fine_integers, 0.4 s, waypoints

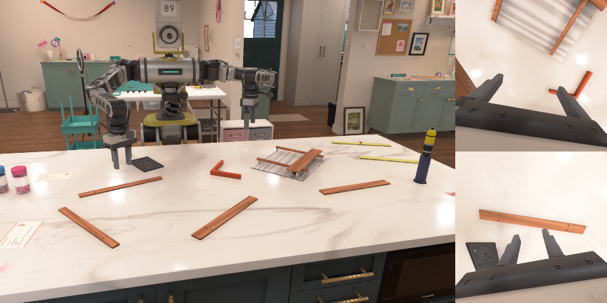R 598 -216 93, 0 0 -100, 67 -74 0, 45. L 400 330 172, 0 0 -100, 86 -50 0, 110. Base. Camera 1789 -96 559, -92 21 -34, 22 98 2
59796,-21614,9258,-29307,-11290,-32,4480,39984,33047,17210,27211,15652,57,11000,0,0,0

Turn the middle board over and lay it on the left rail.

60062,-22699,7758,-31361,-1585,-33,4480,39973,33012,17222,27088,15835,63,11000,0,-1,0
